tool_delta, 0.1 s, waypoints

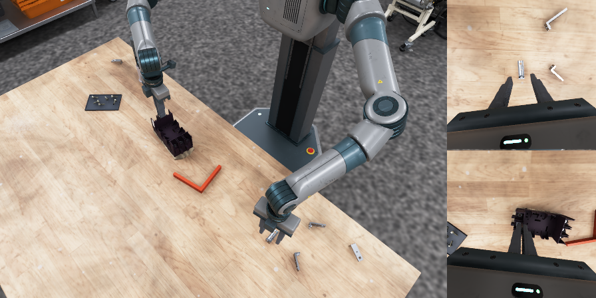R -245 970 880, 0 100 1, 59 1 -81, 4. L 153 1029 407, 0 100 0, 81 0 -58, 50. Base. Camera 1083, 0 81 59, 100 0 0

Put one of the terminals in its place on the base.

R500500501500500500514 L500500501 B499501500
